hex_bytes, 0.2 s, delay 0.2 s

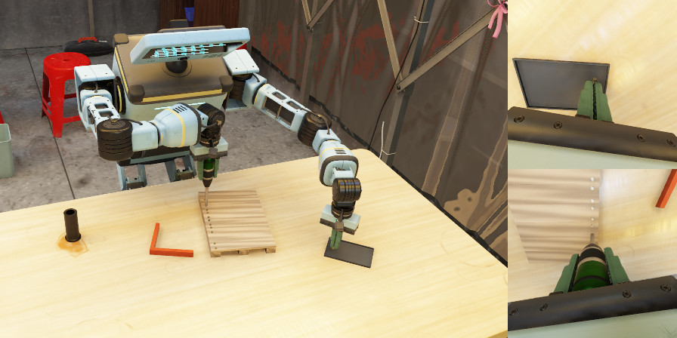R -65 994 1507, 0 100 -1, -91 0 -42, 38. L 353 1116 1348, 0 100 -1, -90 0 44, 2. Base. Camera 1150, 5 54 84, 100 -9 0

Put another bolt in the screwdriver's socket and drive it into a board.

7FD7FE80F800800800FF49519987F77978D29DAFFF800800800
